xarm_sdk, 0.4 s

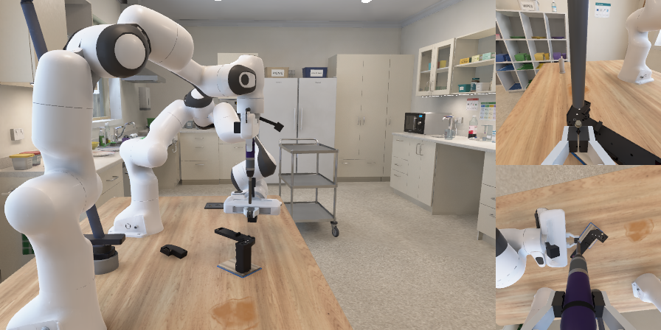R 487 41 392, 0 0 -100, -17 -98 0, 30. L 488 49 160, -17 -98 -12, -98 17 0, 2. Camera 425 -1117 524, 5 99 -16, 100 -5 0
right.set_servo_cartesian([487.4, 40.5, 391.9, 179.9, 0.2, -10.0])
right.set_gripper_position(319)
left.set_servo_cartesian([487.6, 49.4, 159.7, 178.0, -83.1, -98.0])
left.set_gripper_position(18)

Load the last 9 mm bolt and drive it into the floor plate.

right.set_servo_cartesian([487.3, 40.6, 392.8, 179.9, 0.2, -10.0])
right.set_gripper_position(5)
left.set_servo_cartesian([487.5, 49.5, 163.8, 178.1, -83.1, -98.1])
left.set_gripper_position(57)
